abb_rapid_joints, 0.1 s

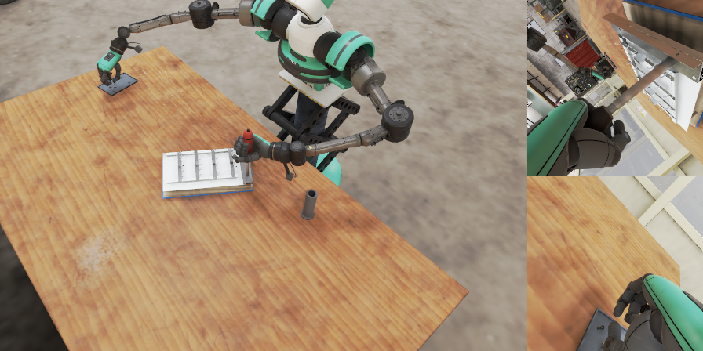R joints 85 57 -80 37 118 -47 -50, 650 -560 40, 9 -1 -100, 97 24 8, 1, tips 17 35 106, 18 59 108, 6 43 74, -10 40 66, -22 39 59. L joints 77 74 -81 105 -11 27 -8, 596 188 162, 92 -36 -12, 38 91 16, 0, tips 35 -64 103, 20 -38 67, 5 -36 68, -9 -32 63, -22 -31 61. Torso joints 179. Base. Camera 1183 938 1115, -48 -48 -74, -75 66 6
T_ROB_R: MoveAbsJ [85.3,57.4,-80.3,36.7,117.8,-47.2,-49.5], vmax, fine, tool0;
T_ROB_R: g_MoveTo 0.7;
T_ROB_R: Set_thumb [17.1,35.4,106.3];
T_ROB_R: Set_index [18.4,58.9,107.7];
T_ROB_R: Set_middle [6.2,43.3,74.2];
T_ROB_R: Set_ring [-10.3,40.5,65.6];
T_ROB_R: Set_little [-21.6,39.3,59.5];
T_ROB_L: MoveAbsJ [77.5,74.3,-80.6,105.4,-10.7,26.6,-8.2], vmax, fine, tool0;
T_ROB_L: g_MoveTo 0.0;
T_ROB_L: Set_thumb [35.3,-63.8,102.9];
T_ROB_L: Set_index [19.9,-37.6,67.5];
T_ROB_L: Set_middle [5.4,-36.2,67.8];
T_ROB_L: Set_ring [-9.2,-32.3,63.2];
T_ROB_L: Set_little [-22.2,-30.9,61.0];
Set_torso [178.6];
Set_base [0.0,0.0,0.0];

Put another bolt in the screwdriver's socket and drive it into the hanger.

T_ROB_R: MoveAbsJ [85.4,57.3,-80.3,36.6,117.7,-47.2,-49.5], vmax, fine, tool0;
T_ROB_R: g_MoveTo 0.8;
T_ROB_R: Set_thumb [17.1,35.3,106.3];
T_ROB_R: Set_index [18.4,59.0,107.7];
T_ROB_R: Set_middle [6.1,43.3,74.3];
T_ROB_R: Set_ring [-10.3,40.5,65.7];
T_ROB_R: Set_little [-21.4,39.4,59.0];
T_ROB_L: MoveAbsJ [69.1,74.1,-71.0,105.4,-15.2,26.8,-4.6], vmax, fine, tool0;
T_ROB_L: Set_thumb [34.7,-65.3,102.1];
T_ROB_L: Set_index [20.7,-45.3,56.0];
T_ROB_L: Set_middle [4.7,-45.8,59.3];
T_ROB_L: Set_ring [-10.3,-42.3,55.2];
T_ROB_L: Set_little [-21.8,-38.8,49.0];
Set_base [0.0,0.1,0.0];
